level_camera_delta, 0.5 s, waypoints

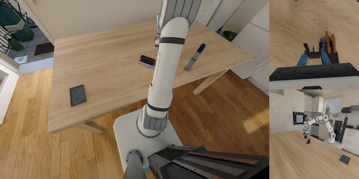R 209 487 631, 16 98 -15, -56 -3 -83, 37. Base. Camera 1338, 0 86 51, 100 0 0

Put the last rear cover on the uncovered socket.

R499486455535495553494 B500500500
